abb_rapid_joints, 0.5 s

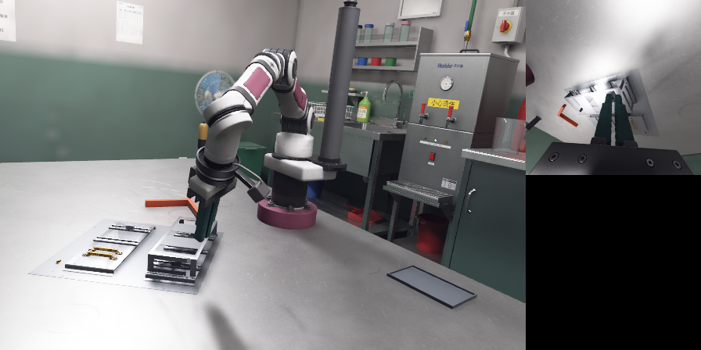R joints -40 61 54 -48 105 76, 393 246 103, -11 -42 -90, 89 35 -27, 4. Camera 711 862 376, -57 -79 -22, -82 56 10
MoveAbsJ [-39.9,60.6,53.9,-48.0,104.6,76.0], vmax, fine, tool0;
g_MoveTo 4.5;

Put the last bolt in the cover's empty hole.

MoveAbsJ [-34.6,57.8,59.1,-35.0,91.1,114.5], vmax, fine, tool0;
g_MoveTo 0.0;
